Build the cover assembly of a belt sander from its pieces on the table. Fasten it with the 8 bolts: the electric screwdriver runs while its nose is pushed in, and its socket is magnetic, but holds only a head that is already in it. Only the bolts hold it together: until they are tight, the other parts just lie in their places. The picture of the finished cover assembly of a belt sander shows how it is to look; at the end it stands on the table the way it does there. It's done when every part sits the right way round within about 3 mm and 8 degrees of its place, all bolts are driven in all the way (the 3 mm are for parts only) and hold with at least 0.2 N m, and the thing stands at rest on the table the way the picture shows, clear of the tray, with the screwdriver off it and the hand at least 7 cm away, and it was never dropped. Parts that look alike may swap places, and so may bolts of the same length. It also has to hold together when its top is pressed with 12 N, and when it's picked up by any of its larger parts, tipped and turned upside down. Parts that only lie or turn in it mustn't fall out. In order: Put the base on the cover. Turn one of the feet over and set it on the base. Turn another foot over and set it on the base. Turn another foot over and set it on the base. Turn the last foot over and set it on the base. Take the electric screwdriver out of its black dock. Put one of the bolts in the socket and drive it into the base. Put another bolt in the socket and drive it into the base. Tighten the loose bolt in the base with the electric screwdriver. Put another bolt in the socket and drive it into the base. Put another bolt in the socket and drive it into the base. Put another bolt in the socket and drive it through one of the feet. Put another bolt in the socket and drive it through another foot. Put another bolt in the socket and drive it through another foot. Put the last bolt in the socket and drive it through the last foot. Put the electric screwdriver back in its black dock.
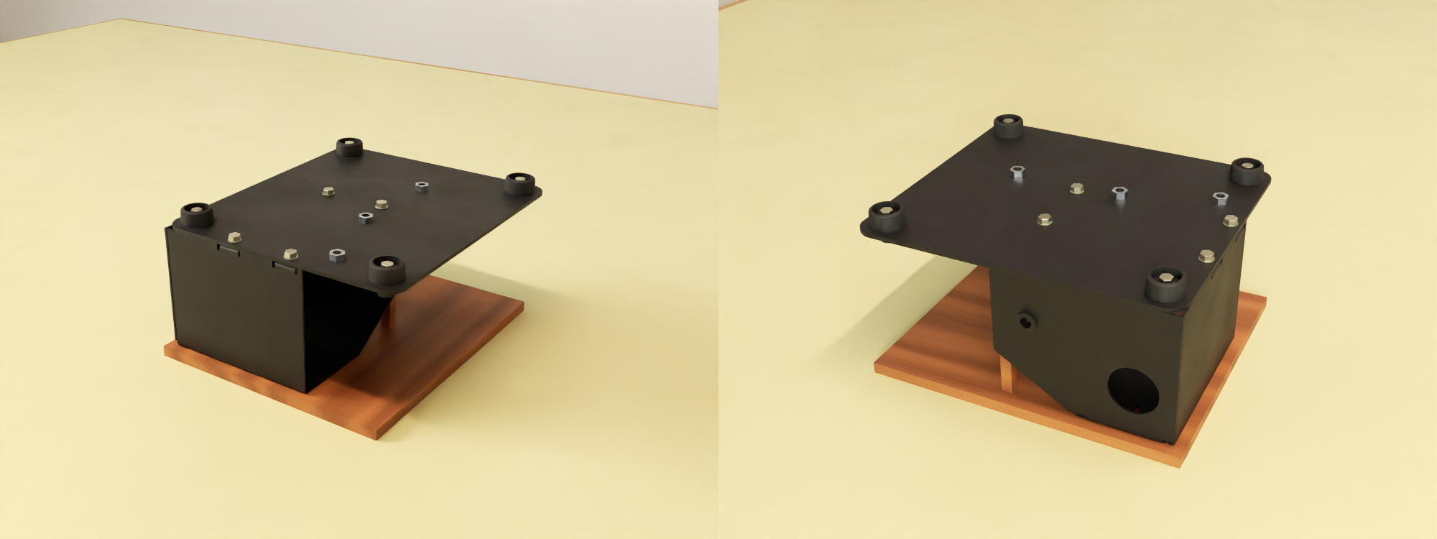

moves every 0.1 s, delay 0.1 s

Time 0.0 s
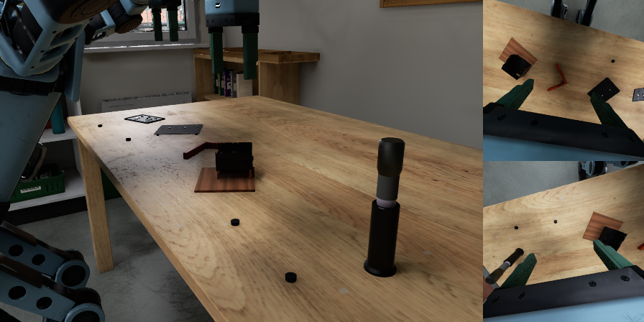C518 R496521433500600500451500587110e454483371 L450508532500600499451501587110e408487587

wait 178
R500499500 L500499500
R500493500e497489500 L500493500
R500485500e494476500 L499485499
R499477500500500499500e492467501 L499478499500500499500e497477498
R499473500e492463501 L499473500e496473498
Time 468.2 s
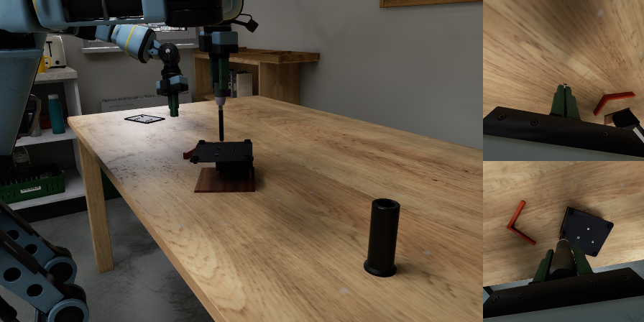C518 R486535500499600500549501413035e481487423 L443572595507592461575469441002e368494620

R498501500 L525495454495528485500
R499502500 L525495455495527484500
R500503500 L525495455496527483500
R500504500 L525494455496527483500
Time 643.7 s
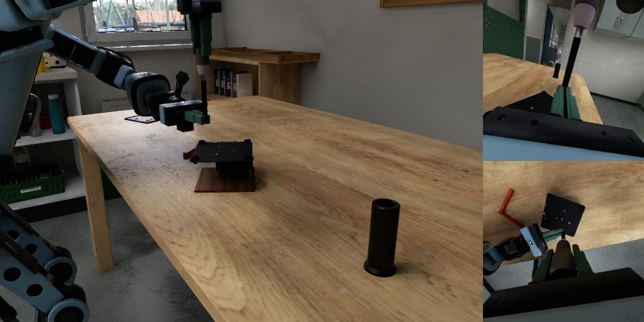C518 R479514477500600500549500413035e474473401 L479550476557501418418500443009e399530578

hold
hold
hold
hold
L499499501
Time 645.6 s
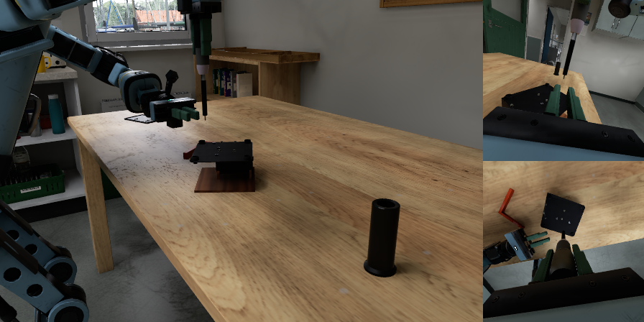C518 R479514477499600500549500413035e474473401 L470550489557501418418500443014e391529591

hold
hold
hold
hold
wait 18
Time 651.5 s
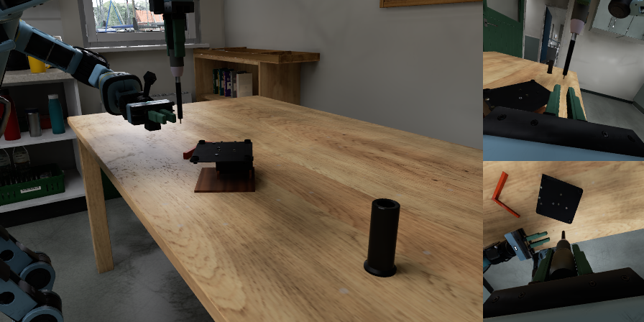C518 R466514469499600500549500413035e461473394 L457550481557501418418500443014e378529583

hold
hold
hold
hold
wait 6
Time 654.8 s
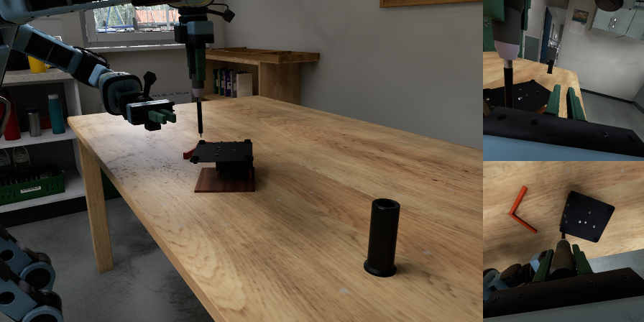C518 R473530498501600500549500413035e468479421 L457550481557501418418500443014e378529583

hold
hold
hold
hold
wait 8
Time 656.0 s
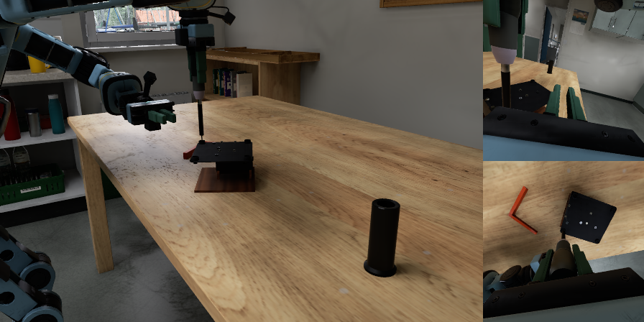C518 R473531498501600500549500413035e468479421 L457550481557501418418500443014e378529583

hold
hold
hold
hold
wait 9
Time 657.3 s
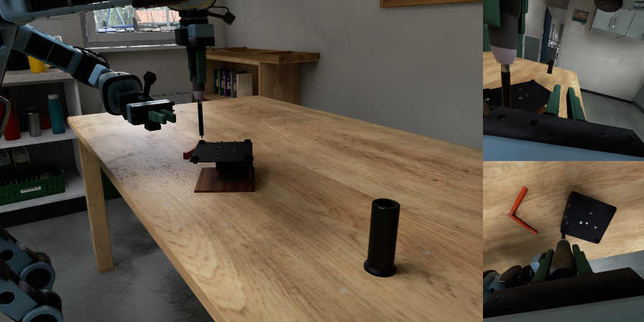C518 R473531498501600500549500413035e468479421 L457550481557501418418500443014e378529583

hold
hold
hold
hold
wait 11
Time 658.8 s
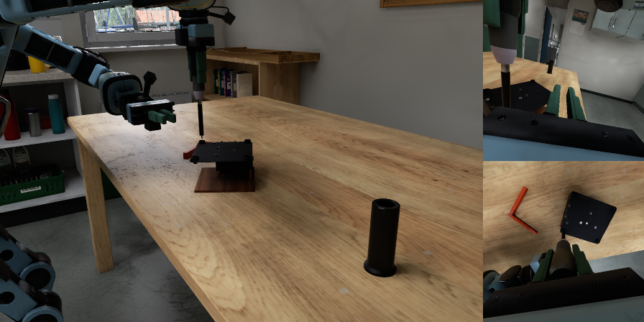C518 R473531498501600500549500413035e468479421 L457550481557501418418500443014e378529583

hold
hold
hold
hold
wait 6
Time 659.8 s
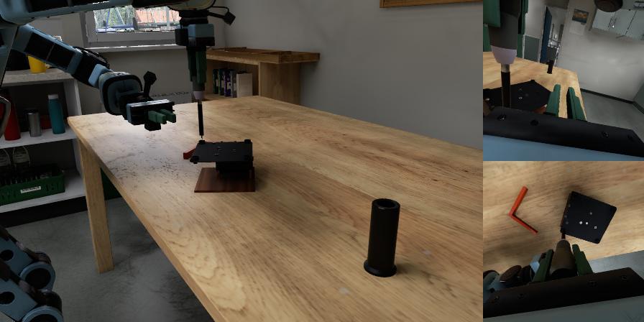C518 R473531498501600500549500413035e468479421 L457550481557501418418500443014e378529583

hold
hold
hold
hold
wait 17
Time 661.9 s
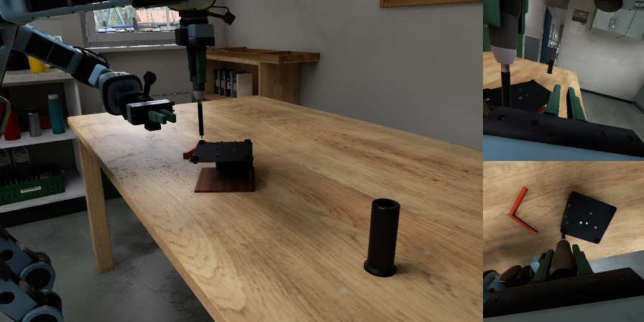C518 R473531498501600500549500413035e468479421 L457550481557501418418500443014e378529583

hold
hold
hold
hold
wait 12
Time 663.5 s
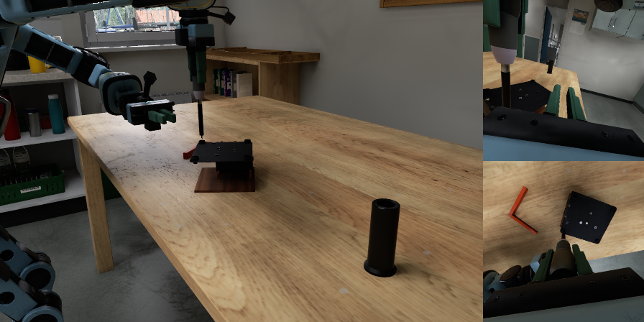C518 R473531498501600500549500413035e468479421 L457550481557501418418500443014e378529583

hold
hold
hold
hold
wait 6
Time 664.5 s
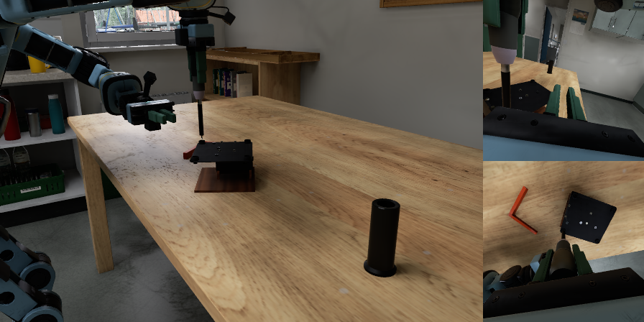C518 R473531498501600500549500413035e468479421 L457550481557501418418500443014e378529583

hold
hold
hold
hold
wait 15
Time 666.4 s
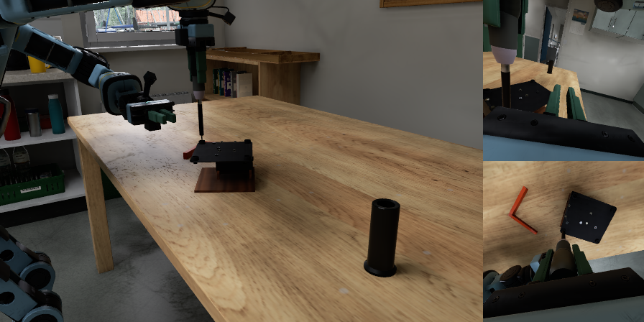C518 R473531498501600500549500413035e468479421 L457550481557501418418500443014e378529583

hold
hold
hold
hold
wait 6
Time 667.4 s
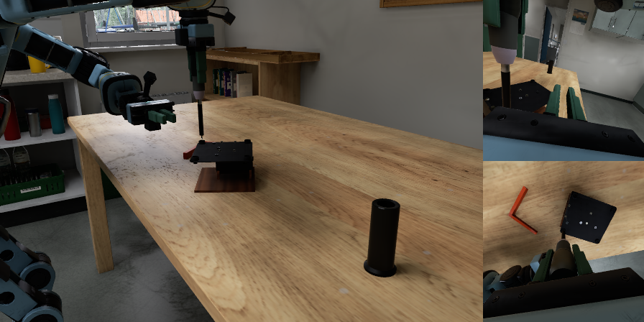C518 R473531498501600500549500413035e468479421 L457550481557501418418500443014e378529583

hold
hold
hold
hold
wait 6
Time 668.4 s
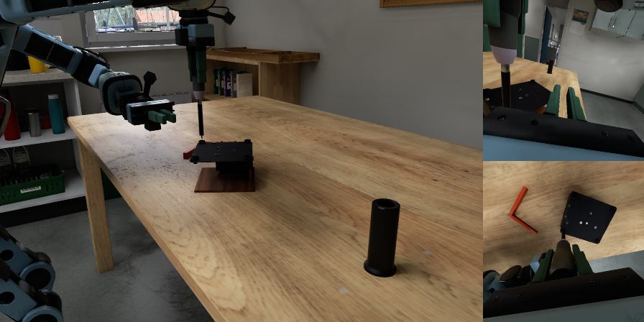C518 R473531498501600500549500413035e468479421 L457550481557501418418500443014e378529583

hold
hold
hold
hold
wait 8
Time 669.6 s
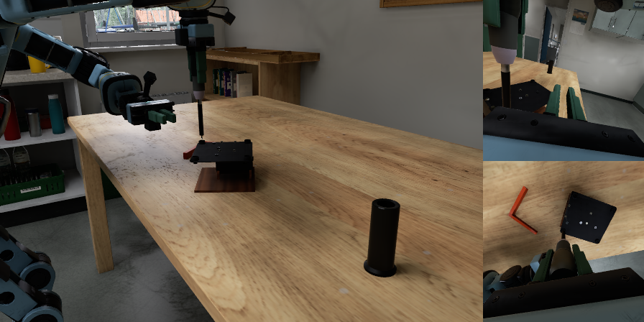C518 R473531498501600500549500413035e468479421 L457550481557501418418500443014e378529583

hold
hold
hold
hold
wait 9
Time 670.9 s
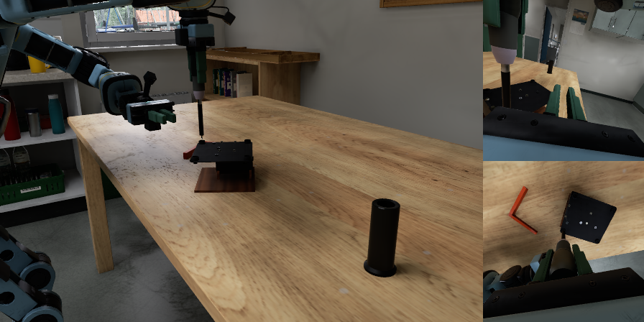C518 R473531498501600500549500413035e468479421 L457550481557501418418500443014e378529583

hold
hold
hold
hold
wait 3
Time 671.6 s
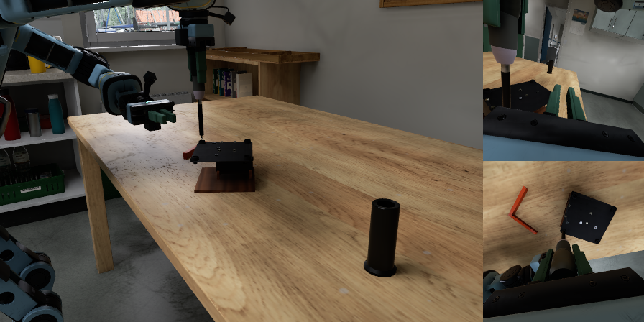C518 R473531498501600500549500413035e468479421 L457550481557501418418500443014e378529583

hold
hold
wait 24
R500501500
R500502500
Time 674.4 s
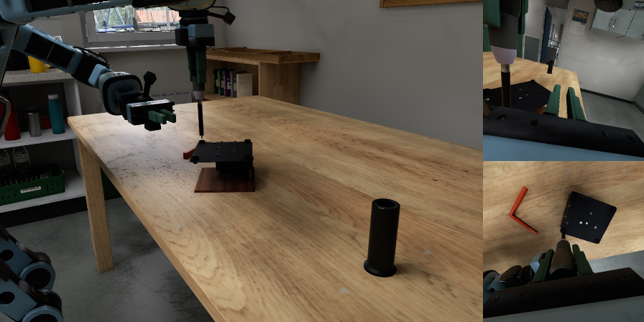C518 R473531498501600501549500413035e468480421 L457550481557501418418500443014e378529583

hold
R500501500
hold
R499501500
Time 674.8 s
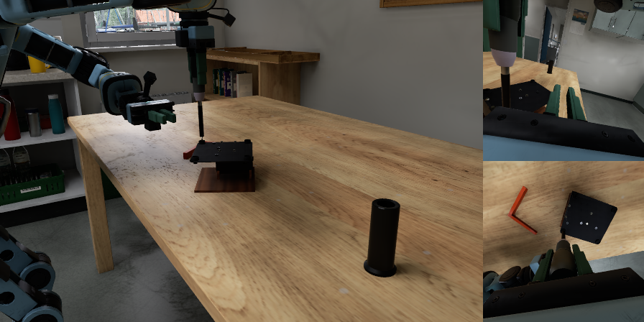C518 R473532498501600500549500413035e468480421 L457550481557501418418500443014e378529583

R499502500
R500502500
hold
R500500500
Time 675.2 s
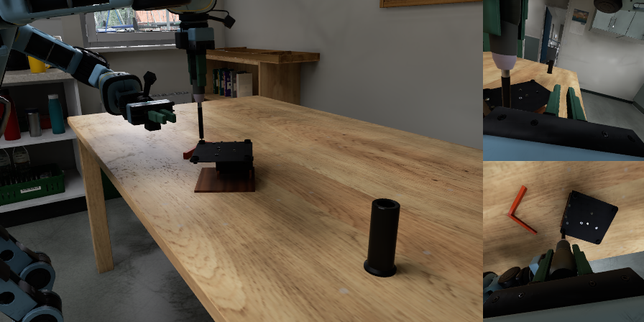C518 R473533498501600500549500413035e468480421 L457550481557501418418500443014e378529583

hold
hold
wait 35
R500501500
R500502500
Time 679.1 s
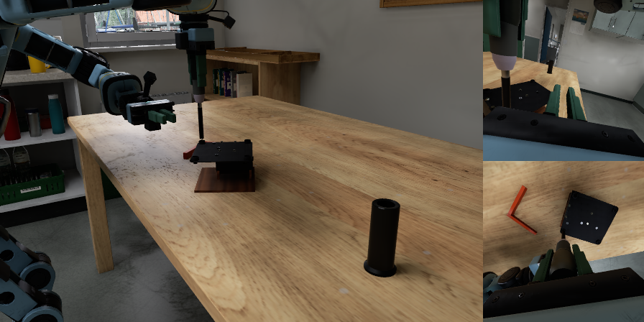C518 R473533498501600501549500413035e468481421 L457550481557501418418500443014e378529583

R500502500
R500501500
R500501499
hold
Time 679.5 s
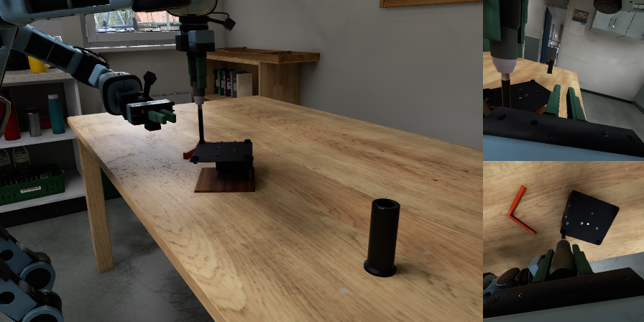C518 R473534498501600501549500413035e468481421 L457550481557501418418500443014e378529583

R501500499
R502500500500500500500e500496500
R501500502
hold
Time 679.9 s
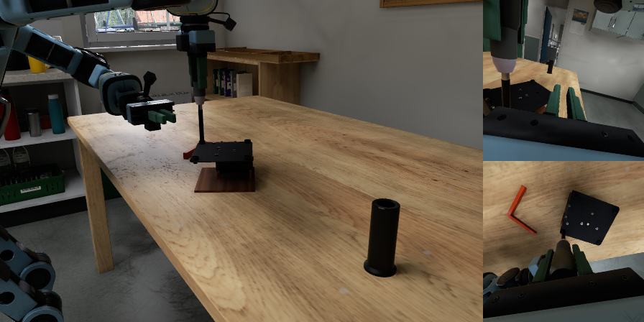C518 R474534498500600501549501413035e468480421 L457550481557501418418500443014e378530584

R499500502
R498500501
R497500500
R498500499
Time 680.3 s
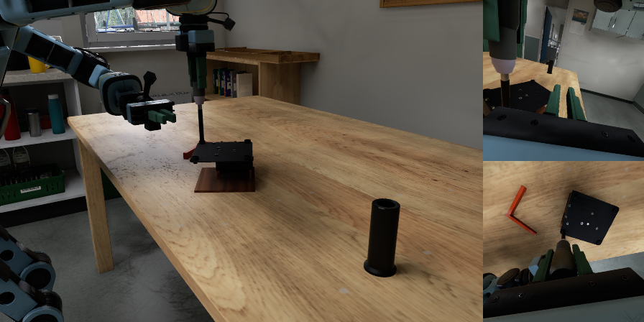C518 R473534499501600500549500413035e468480421 L457550481557501418418500443014e378530584

R500500498
R501500498
R502500499
R503500500
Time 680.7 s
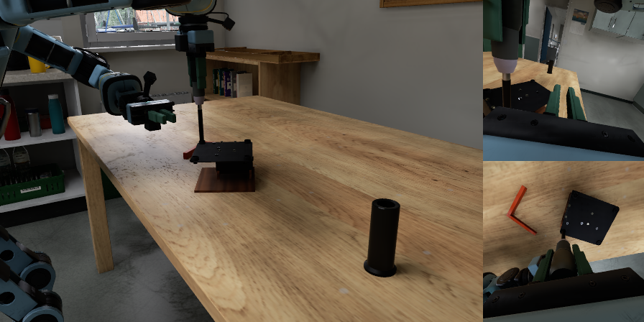C518 R473534498501600501549501413035e468480420 L457550481557501418418500443014e378530584

R502500502
R501500503
R499500504
R498500502
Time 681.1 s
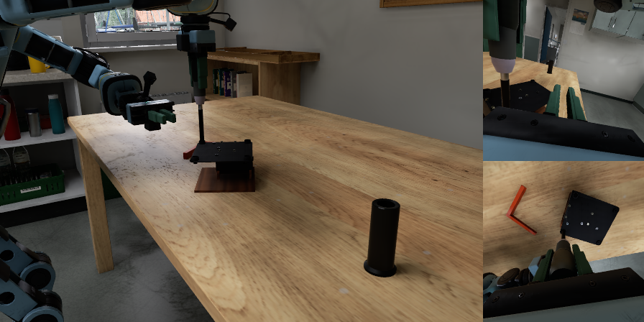C518 R474534499500600500549500413035e468480422 L457550481557501418418500443014e378530584

R496500500
R498500499 L502501500501499501486
R500500499 L505503502502496502500
R501501499 L508506503505493505500
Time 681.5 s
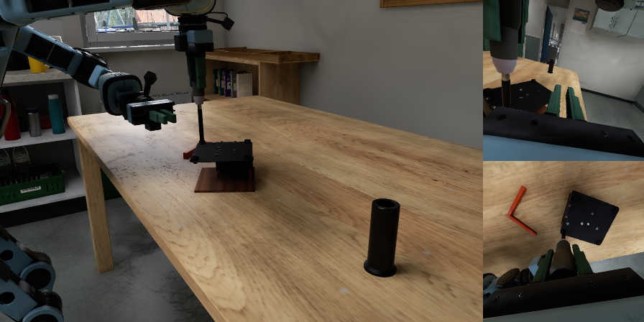C518 R473534498501600501549500413035e468480421 L458550482559503419419499441000e377532583

L513510505507490508500e475542479
R500502500 L517512507509486509500e472550463
R500504500 L521517510512482511500
R500505500 L525520512512481513500
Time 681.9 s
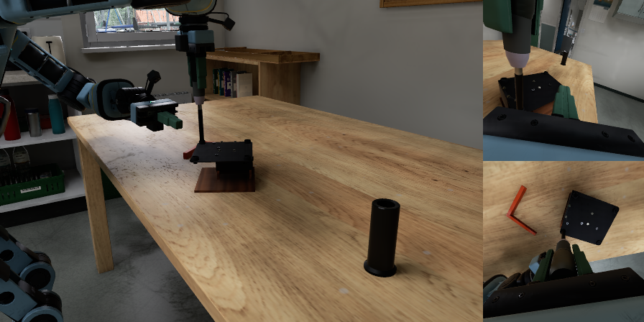C518 R473534498501600501549500413035e468480421 L465556484571522434432499427000e366551569

L524520509509483511500
R500504500 L521518504507487507500
L517517498504493504500
R500504500 L513513496502497501500
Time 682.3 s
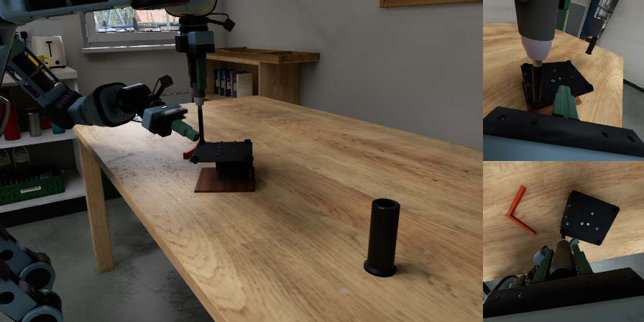C518 R473535498501600501549500413035e468480421 L474564486578537450447499415000e367556555

L507511496
L503508497
R500504500 L502505499
L501504500
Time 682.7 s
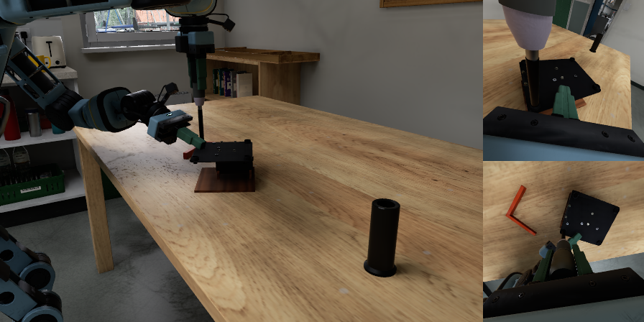C518 R473535498501600501549500413035e468480421 L476567485579537451447500415000e368556552

hold
hold
R501505500
hold
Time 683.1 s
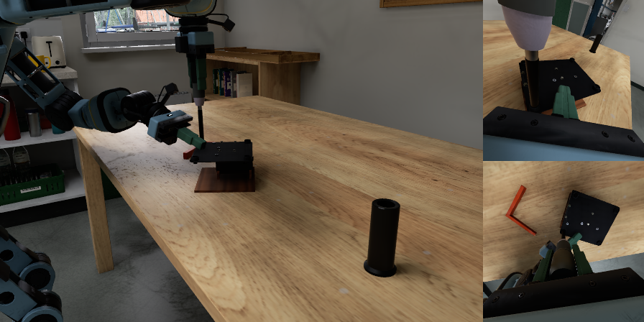C518 R473535498501600501549500413035e468480421 L476567485579537451447500415000e368556552

hold
hold
R500504500
hold
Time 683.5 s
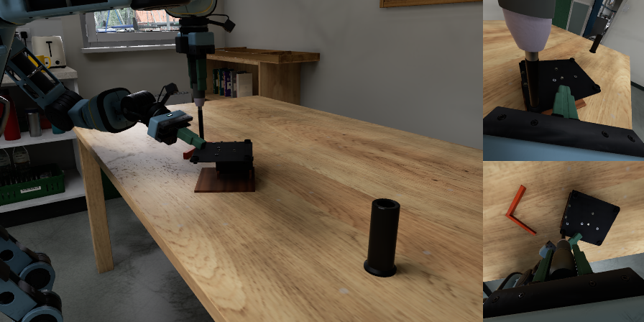C518 R473535498501600501549500413035e468480421 L476567485579537451447500415000e368557552

hold
hold
hold
hold
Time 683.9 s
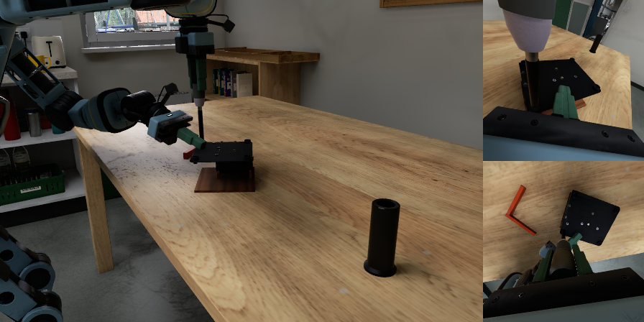C518 R473535498501600501549500413035e468480421 L476567485579537451447500415000e368557552

hold
R500505500
hold
hold
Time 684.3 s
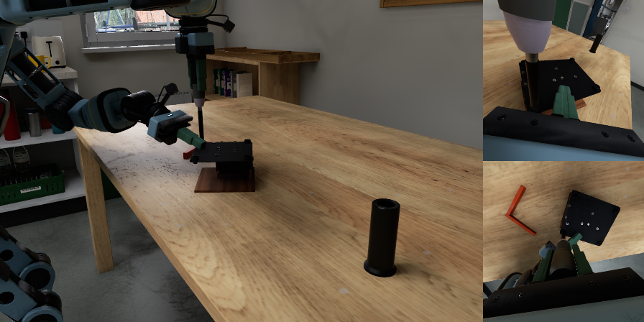C518 R473536498501600501549500413035e468481421 L476567485579537451447500415000e368557552

hold
hold
hold
R501505500
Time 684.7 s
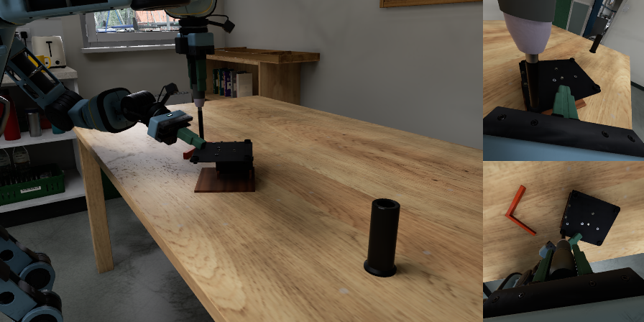C518 R473536498501600501549500413035e468481421 L476567485579537451447500415000e368557552

hold
hold
hold
hold
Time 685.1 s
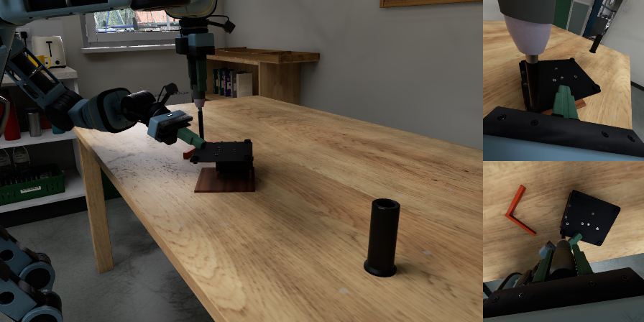C518 R473536498501600501549500413035e468481421 L476567485579537451447500415000e368557552

R500505500
hold
hold
hold
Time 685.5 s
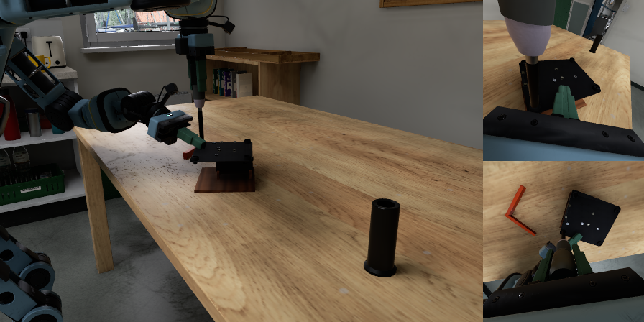C518 R473536498501600501549500413035e468481421 L476567485579537451447500415000e368557552

hold
hold
hold
hold
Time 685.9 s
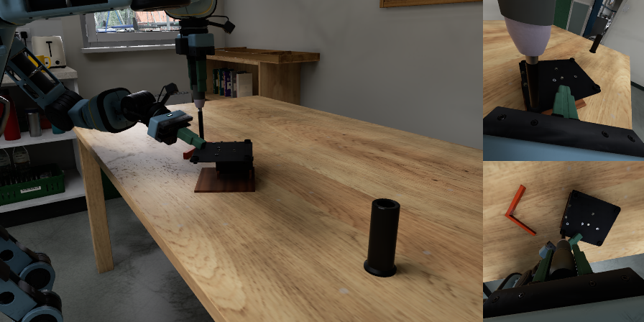C518 R473536498501600501549500413035e468481421 L476567485579537451447500415000e368557552

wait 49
R500504500
R500502500
R500499500
R500497500
R500495500
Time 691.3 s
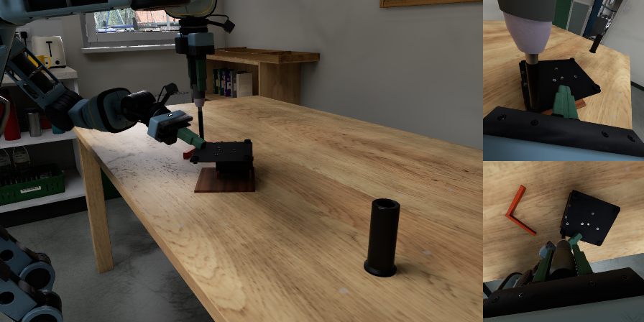C518 R473535498501600501549500413035e468480421 L476567485579537451447500415000e368557552

R500493500
R500492500
R500489501 L498501501
R501483501 L496498503
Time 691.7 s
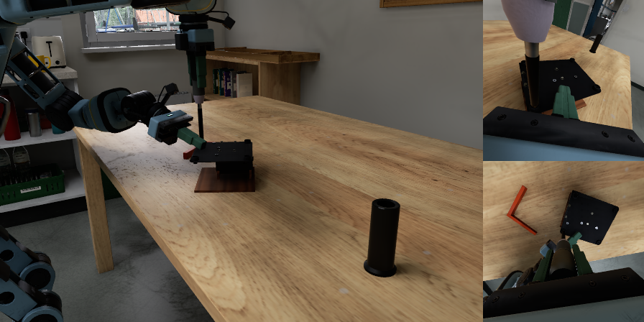C518 R473533498501600501549500413035e468479421 L476567485579537451447500415000e368557552

R501477500 L491491506
R500476499 L485485509
R499480500 L480483512e488502517
R499486500 L478484514
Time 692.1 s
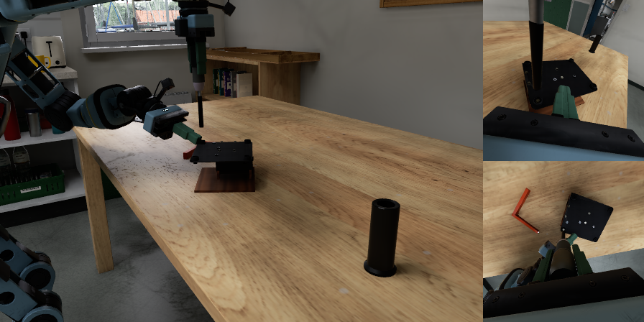C518 R473523498501600501549501413035e467475421 L471563488579538452448500415000e364558557

R500493500 L481488512
L486493509
L493497504
hold
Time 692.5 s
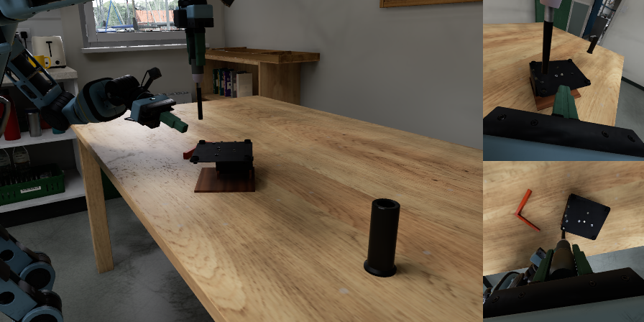C518 R473521498501600501549500413035e467474421 L464558493579538452448500415000e359558562

hold
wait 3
B501500500
B510500500
B524500500
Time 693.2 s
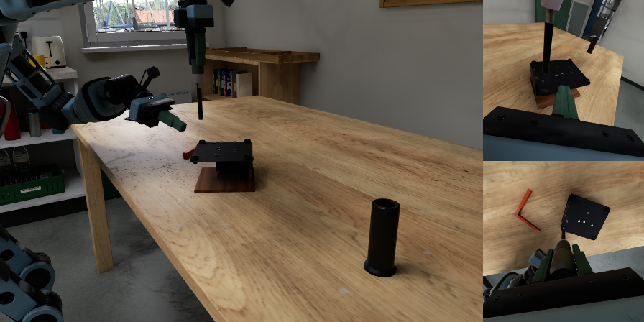C518 R474520498501600501549500413035e469474422 L464558493579537452447501415000e361558563

L502502502 B535500500
B535500500
L501501501500500501500 B524500500
hold
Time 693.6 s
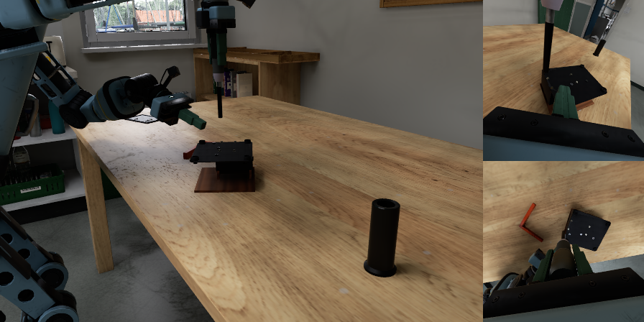C518 R488522506500600500549500413035e480474429 L478559501579538451448500415000e373558569

L495497497
hold
hold
hold
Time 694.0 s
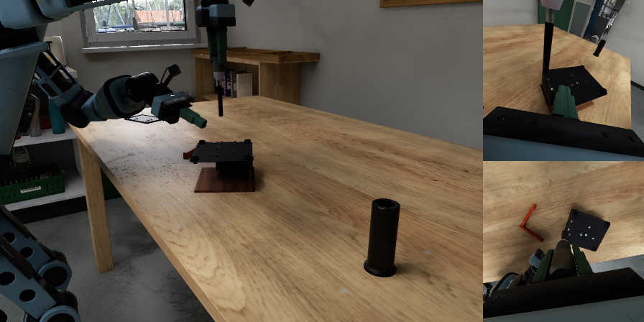C518 R486521505501600501549500413035e480474428 L476558500579538452448500415000e372558569

hold
hold
hold
hold
